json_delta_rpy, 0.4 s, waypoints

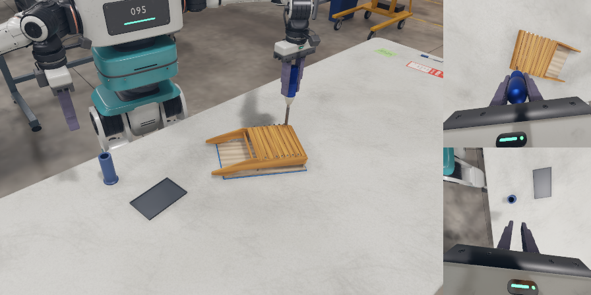R 369 -290 271, 0 0 -100, 100 0 0, 22. L 458 369 219, 1 0 -100, 4 -100 0, 37. Base. Camera 1227 -339 809, -67 39 -63, 51 86 0

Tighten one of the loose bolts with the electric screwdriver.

{"right": {"position": {"x": -0.1, "y": -0.3, "z": 0.0}, "rotation": {"roll": -0.1, "pitch": -0.1, "yaw": 0.0}}, "left": {"position": {"x": -16.4, "y": 6.6, "z": -4.7}, "rotation": {"roll": 0.0, "pitch": 0.4, "yaw": 0.0}, "grip": 0.21}, "base": {"forward": -0.1, "left": 0.0, "turn_left": 0.0}}
